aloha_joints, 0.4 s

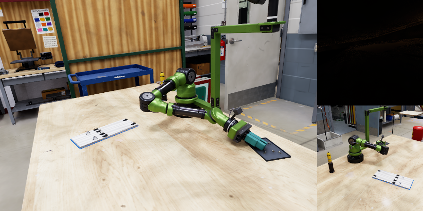R joints -17 99 71 125 12 -42 90, -20 505 22, -31 89 -34, -94 -33 0, 7. Camera 621 1013 473, -38 -86 -33, -90 43 -8
[-0.303, 1.733, 1.239, 2.173, 0.207, -0.724, 1.576, 0.07]

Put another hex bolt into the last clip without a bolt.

[-0.303, 1.714, 1.250, 2.183, 0.227, -0.729, 1.579, 0.00]
